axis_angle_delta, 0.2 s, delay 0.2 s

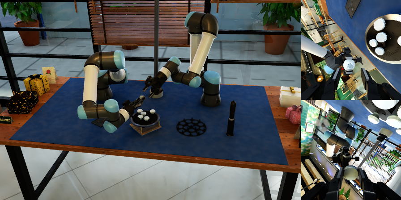R 465 -12 980, -88 45 17, -47 -74 -48, 36. L 404 28 1005, 72 -52 -46, -10 58 -81, 48. Camera 2000 385 1867, -85 -19 -49, -19 98 -4

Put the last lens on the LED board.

right position: 0.8 -0.4 -1.5; rotation: -0.42 -0.91 0.01 17.4; gripper: 2.0
left position: -0.4 5.2 -2.4; rotation: 0.02 0.74 0.67 15.7; gripper: 3.6
